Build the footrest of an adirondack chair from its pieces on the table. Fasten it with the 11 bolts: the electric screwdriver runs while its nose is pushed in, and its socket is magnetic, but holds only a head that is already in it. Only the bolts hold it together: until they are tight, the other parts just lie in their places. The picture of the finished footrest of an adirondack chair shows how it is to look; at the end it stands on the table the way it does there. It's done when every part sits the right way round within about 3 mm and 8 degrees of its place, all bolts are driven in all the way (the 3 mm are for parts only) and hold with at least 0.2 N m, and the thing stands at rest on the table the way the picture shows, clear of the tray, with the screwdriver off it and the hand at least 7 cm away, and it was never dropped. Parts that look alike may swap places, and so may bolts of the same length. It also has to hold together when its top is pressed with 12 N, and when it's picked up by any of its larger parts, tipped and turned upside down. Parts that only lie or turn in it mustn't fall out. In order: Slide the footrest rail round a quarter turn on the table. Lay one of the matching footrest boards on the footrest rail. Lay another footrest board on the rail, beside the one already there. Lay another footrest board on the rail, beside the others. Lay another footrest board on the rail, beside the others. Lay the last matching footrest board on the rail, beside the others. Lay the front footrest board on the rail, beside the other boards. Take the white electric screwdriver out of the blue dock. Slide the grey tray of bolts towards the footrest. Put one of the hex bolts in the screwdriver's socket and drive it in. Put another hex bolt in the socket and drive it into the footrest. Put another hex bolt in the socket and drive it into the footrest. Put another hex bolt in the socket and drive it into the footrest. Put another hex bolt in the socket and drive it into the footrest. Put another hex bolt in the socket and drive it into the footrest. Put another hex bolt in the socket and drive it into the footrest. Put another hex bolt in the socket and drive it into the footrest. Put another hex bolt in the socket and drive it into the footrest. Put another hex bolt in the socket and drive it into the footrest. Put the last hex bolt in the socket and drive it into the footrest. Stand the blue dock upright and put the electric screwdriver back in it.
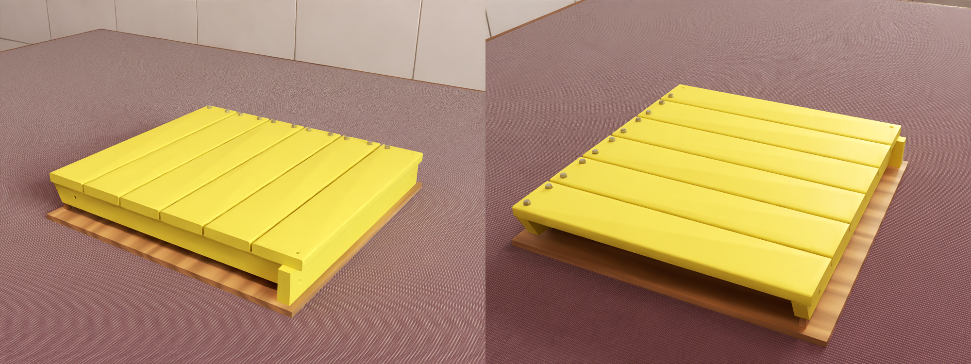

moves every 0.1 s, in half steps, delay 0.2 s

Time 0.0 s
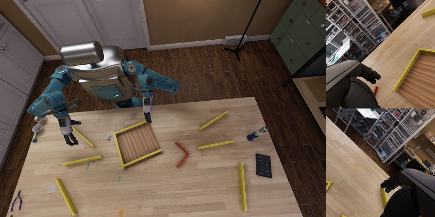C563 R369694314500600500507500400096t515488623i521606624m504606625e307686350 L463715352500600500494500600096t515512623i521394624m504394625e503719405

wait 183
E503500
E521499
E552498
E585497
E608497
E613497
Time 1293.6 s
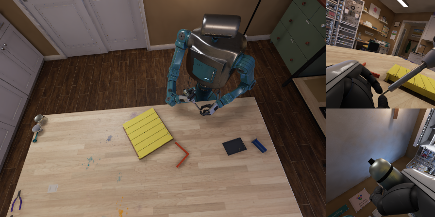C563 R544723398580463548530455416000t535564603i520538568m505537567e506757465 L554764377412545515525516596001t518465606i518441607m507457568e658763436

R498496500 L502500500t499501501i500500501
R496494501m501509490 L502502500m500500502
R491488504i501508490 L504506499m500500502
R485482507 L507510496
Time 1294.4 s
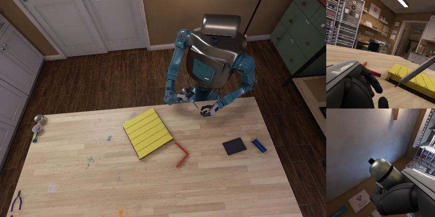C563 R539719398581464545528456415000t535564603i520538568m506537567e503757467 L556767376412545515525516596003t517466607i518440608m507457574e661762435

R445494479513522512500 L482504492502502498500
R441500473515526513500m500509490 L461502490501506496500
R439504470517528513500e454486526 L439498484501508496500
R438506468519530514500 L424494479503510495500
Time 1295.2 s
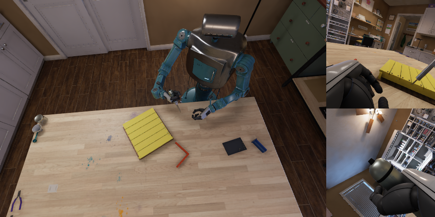C563 R516719386596473505500480402000t535564603i520538568m506537567e487752475 L534767370417550525535512593003t517466607i518440608m507457574e640770420

R436502466517530515500 L396494473505512493500e411486418
R438502468517530515500 L396494473503512493500e419474415
R438502466517530515500 L398494470502512491500e422464412
R440502468519530514500 L396496471502512491500e418456419
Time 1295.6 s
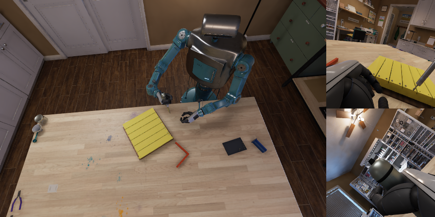C563 R502720377597483482480493402000t535564603i520538568m506537567e479747478 L512766364422553534544507590003t517466607i518440608m507457574e621768403

R444506467517528515500m499509490 L398498470503510493500e422444420
R451512469515524513500 L401498474505510493500e426430419
R460520476513520512500 L414498477503510493500e434428430
R470528482510516508500 L428498480503508495500
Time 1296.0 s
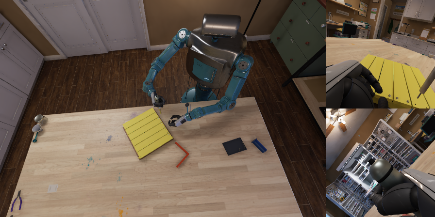C563 R490723370592495462462502407000t535564603i520538568m505537567e474741479 L491766359429556542552502585003t517466607i518440608m507457574e604756386

R483530489507510505500 L448500486502506498500
R493530495m501509490 L465500491502502498500
R500524498501502504500 L482500493500500498500
R500518500
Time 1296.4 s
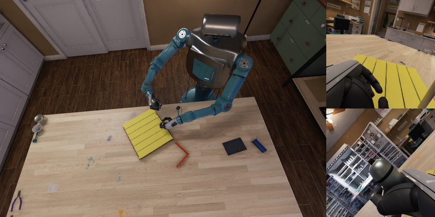C563 R485729367589500455455505411000t535564603i520538568m505537567e473741479 L479766356433558546556499583003t517466607i518440608m507457574e593746380

R500508500
R500504500502500502500 L500500500
hold
hold
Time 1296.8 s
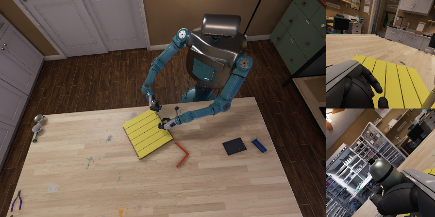C563 R485732367589501454454505411000t535564603i520538568m506537567e474742479 L478766356433558546556499583003t517466607i518440608m507457574e592746380

hold
hold
hold
hold
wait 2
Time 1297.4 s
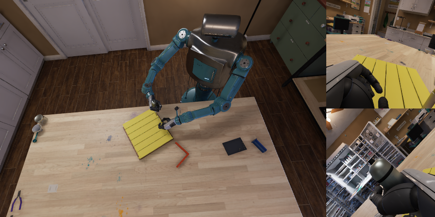C563 R485732367589501454454505411000t535564603i520538568m506537567e474742479 L478766356433558546556499583003t517466607i518440608m507457574e592746380

hold
hold
hold
hold
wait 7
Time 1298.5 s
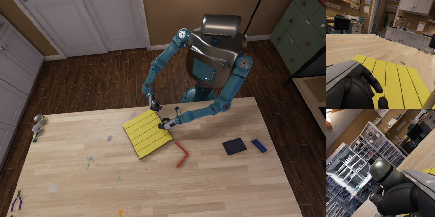C563 R485732367589501454454505411000t535564603i520538568m506537567e474742479 L478766356433558546556499583003t517466607i518440608m507457574e592746380

Rm500509490
hold
hold
hold
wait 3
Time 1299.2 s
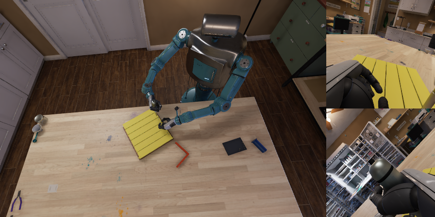C563 R485732367589501454454505411000t535564603i520538568m505537567e474742479 L478766356433558546556499583003t517466607i518440608m507457574e592746380

hold
hold
hold
hold
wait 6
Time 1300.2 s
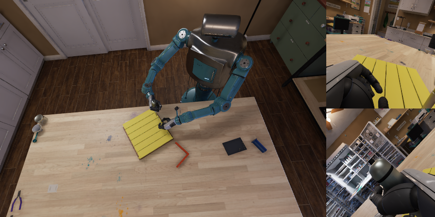C563 R485732367589501454454505411000t535564603i520538568m505537567e474742479 L478766356433558546556499583003t517466607i518440608m507457574e592746380

hold
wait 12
Ri501507489
hold
hold
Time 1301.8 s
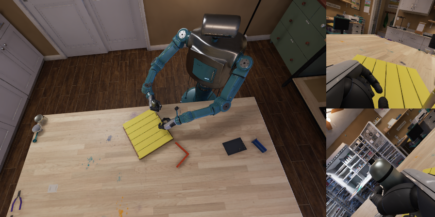C563 R485732367589501454454505411000t535564603i520538568m505537567e474742479 L478766356433558546556499583003t517466607i518440608m507457574e592746380

hold
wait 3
Ri501508490
hold
hold
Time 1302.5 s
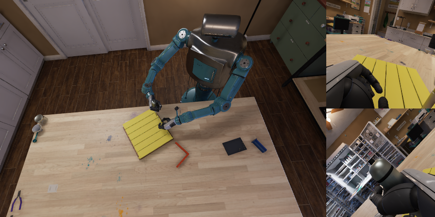C563 R485732367589501454454505411000t535564603i520538568m505537567e474742479 L478766356433558546556499583003t517466607i518440608m507457574e592746380

hold
hold
hold
hold
hold
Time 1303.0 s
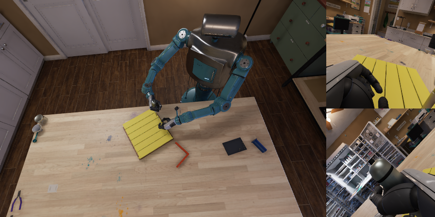C563 R485732367589501454454505411000t535564603i520538568m505537567e474742479 L478766356433558546556499583003t517466607i518440608m507457574e592746380

hold
hold
hold
hold
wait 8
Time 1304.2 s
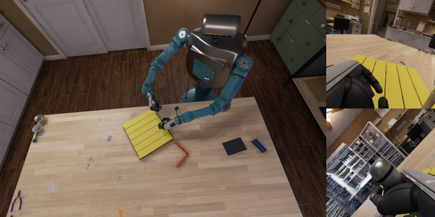C563 R485732367589501454454505411000t535564603i520538568m505537567e474742479 L478766356433558546556499583003t517466607i518440608m507457574e592746380

hold
hold
Ri502508490
hold
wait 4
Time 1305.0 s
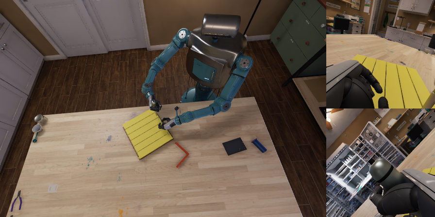C563 R485732367589501454454505411000t535564603i520538568m505537567e474742479 L478766356433558546556499583003t517466607i518440608m507457574e592746380

Ri501508490
hold
hold
hold
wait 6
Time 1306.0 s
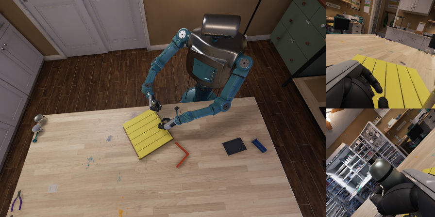C563 R485732367589501454454505411000t535564603i520538568m505537567e474742479 L478766356433558546556499583003t517466607i518440608m507457574e592746380

hold
hold
hold
Ri501508490
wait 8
R502504502
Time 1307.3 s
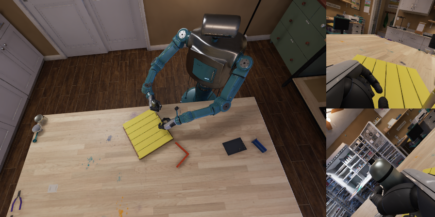C563 R485732367589501454454505411000t535564603i520538568m505537567e474742479 L478766356433558546556499583003t517466607i518440608m507457574e592746380

R503510504
R503510504
R500506502
R500504500
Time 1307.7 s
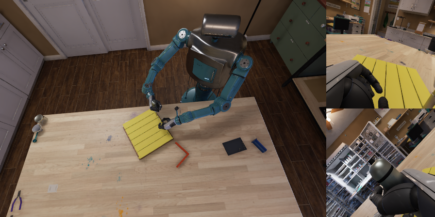C563 R486734367589501454454505411000t535564603i520538568m505537567e475743479 L478766356433558546556499583003t517466607i518440608m507457574e592746380

R500506500
R502506502
R504506501
R504506501
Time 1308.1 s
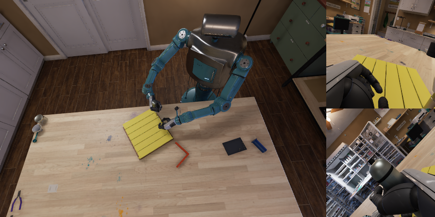C563 R486735367589501454454505411000t535564603i520538568m505537567e475743479 L478766356433558546556499583003t517466607i518440608m507457574e592746380

R504506501
R502504502
hold
hold
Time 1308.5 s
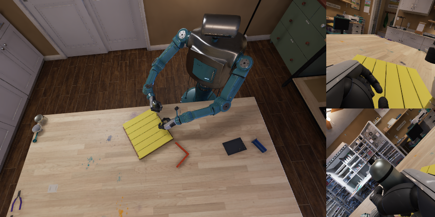C563 R486736367589502454454505411000t535564603i520538568m505537567e476744480 L478766356433558546556499583003t517466607i518440608m507457574e592746380

hold
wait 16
R500500500
R500504500
R500506500500500502500
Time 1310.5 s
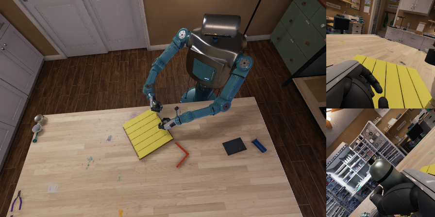C563 R486736367589502455455505411000t535564603i520538568m505537567e476744480 L478766356433558546556499583003t517466607i518440608m507457574e592746380

R500508500
R500506500
R500506500
hold
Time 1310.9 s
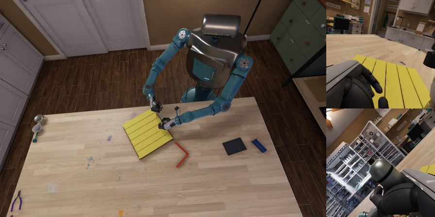C563 R486737368589503455455504411000t535564603i520538568m505537567e476744479 L478766356433558546556499583003t517466607i518440608m507457574e592746380

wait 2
Re511510496
R500508500
hold
R498508500
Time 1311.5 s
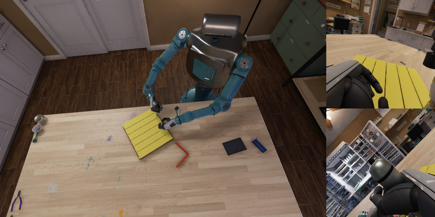C563 R486738367589503455455504411000t535564603i520538568m505537567e477745479 L478766356433558546556499583003t517466607i518440608m507457574e592746380

R498510500
hold
hold
R500510500
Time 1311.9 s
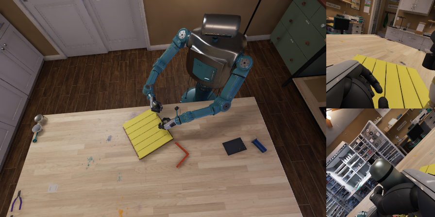C563 R486738367589503455455504411000t535564603i520538568m506537567e478745479 L478766356433558546556499583003t517466607i518440608m507457574e592746380

hold
hold
hold
R498510500
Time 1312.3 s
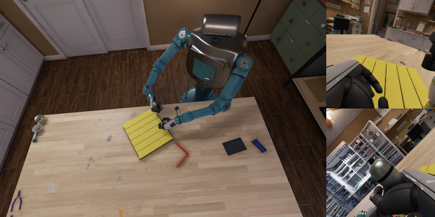C563 R486738367589503455454504411000t535564603i520538568m506537567e478745479 L478766356433558546556499583003t517466607i518440608m507457574e592746380

hold
L504502497
R500510500 L513502495498502498500
L527502492495504497500
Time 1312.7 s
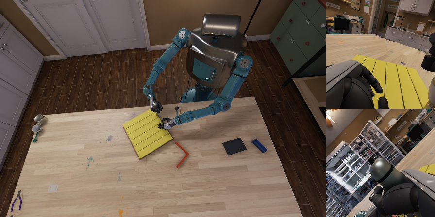C563 R486739367589504455454504411000t535564603i520538568m506537567e478746479 L478766356433558546556499583003t517466607i518440608m507457574e592746380

L542502485493506495500
L559502478491510494500
R500510500 L577500470488512492500e570494465
L591500465486514493500
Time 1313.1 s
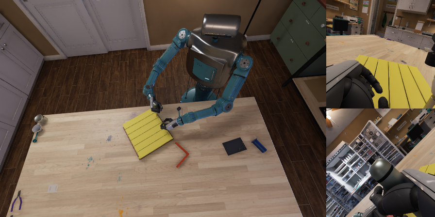C563 R486739367589504455454504411000t535564603i520538568m506537567e478746479 L487766353437563545559502580003t517466607i518440608m507457574e600747377

L597500463484514491500
L599500463484514491500
R498510502 L601502465483514489500
Ri501508491 L601502465483516489500
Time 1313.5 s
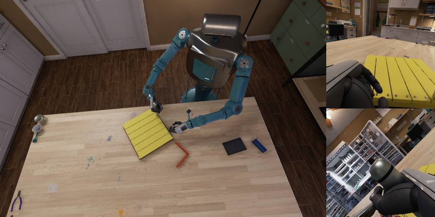C563 R486739367589504455455504411000t535564603i520538568m506537567e478746479 L505766346444570543566506575003t517466607i518440608m507457574e617745371

R500510500 L599502465485516489500
L599502463486514491500
R500510500 L597502463483514489500
L597502463483514489500
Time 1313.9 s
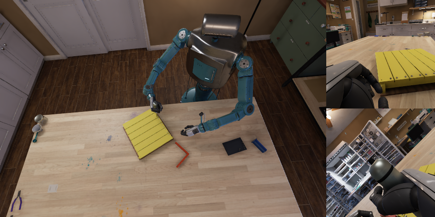C563 R486739367589504455455504411000t535564603i520538568m506537567e478746479 L526767339454579540574509567003t517466607i518440608m507457574e633740368

L595502464483514489500
R498512500i501508490 L595504466486514491500
L595504466484516491500
R500510500 L597502465483516489500
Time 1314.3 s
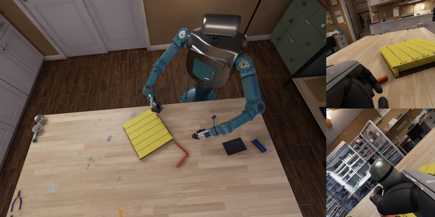C563 R486739367589504455455504411000t535564603i520538568m506537567e478746479 L547768331463587533581512558003t517466607i518440608m507457574e646735368

R500510500 L599500465483514489500
L601500467485514489500
R500512500 L599500467485514489500
L599500465483514489500
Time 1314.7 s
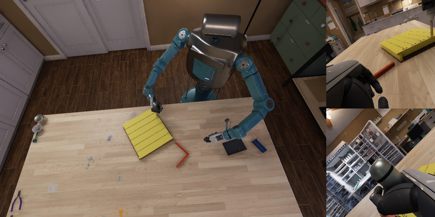C563 R486739367589504455455504411000t535564603i520538568m506537567e478746479 L571768323474593525588512546003t517466607i518440608m507457574e657729369

L599502465483514489500e539464508
L599502465483514489500
L599502465483514489500
L599502465483514489500
